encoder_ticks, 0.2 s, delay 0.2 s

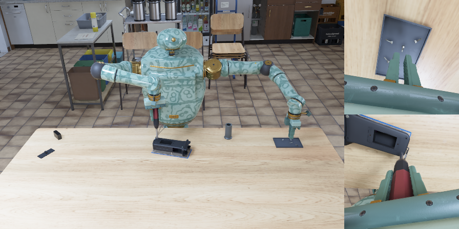R joints 125 28 -106 124 -101 90 -132, 380 -83 194, -2 -1 -100, 28 -96 0, 30. L joints 62 95 -74 76 -103 79 50, 344 672 51, 0 0 -100, 100 3 0, 10. Torso joints 246. Base. Camera 1936 128 1078, -87 -7 -48, -6 100 -4
3470,2364,838,3461,903,3068,548,30,2749,3124,1202,2917,876,2948,2612,10,246,0,0,2048

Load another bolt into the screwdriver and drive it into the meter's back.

3478,2364,843,3463,912,3072,510,0,2730,3102,1183,2898,899,2901,2609,10,246,0,0,2048
